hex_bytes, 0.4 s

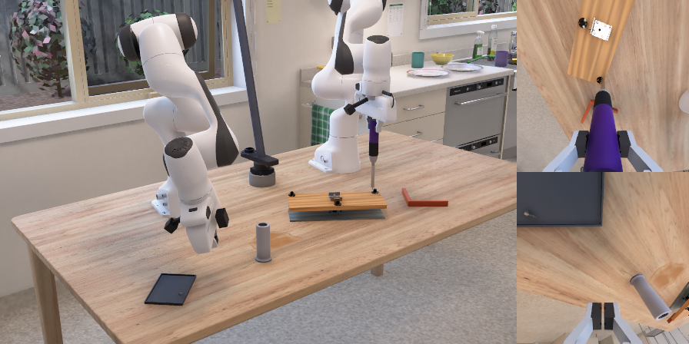R -129 648 1413, 23 95 21, 8 -23 97, 3. L 363 490 1915, -1 100 0, -36 0 93, 30. Camera 768, -1 31 95, 100 2 0

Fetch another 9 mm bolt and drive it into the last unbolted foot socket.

A9D57993D971A1B2C1EBE7FF801800800800800FFC
